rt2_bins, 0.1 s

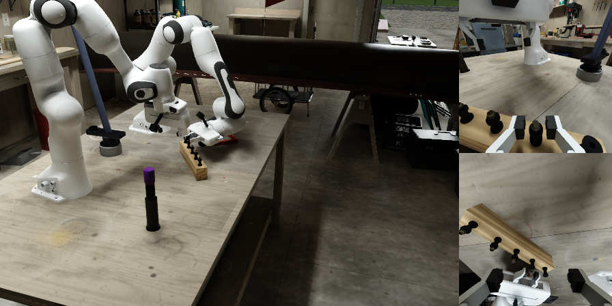R 342 -77 936, 3 17 -98, -99 15 0, 80. L 378 56 859, -64 -76 -12, -77 64 -1, 25. Camera 1007 -1458 1511, -26 88 -40, 96 29 2

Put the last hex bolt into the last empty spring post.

0 128 128 128 128 128 128 0 130 133 134 128 128 128 177
